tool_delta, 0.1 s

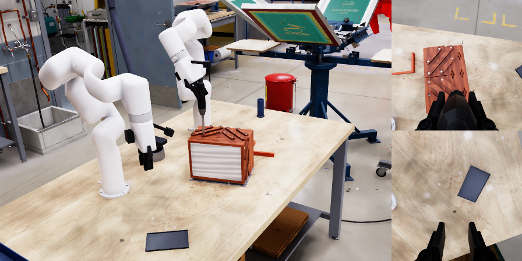R -209 618 1230, 0 100 0, 43 0 -90, 34. L -16 511 1612, 44 86 -24, -46 -1 -89, 34. Camera 907, -3 39 92, 100 7 0

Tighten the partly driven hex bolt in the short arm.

L499500501500500500466
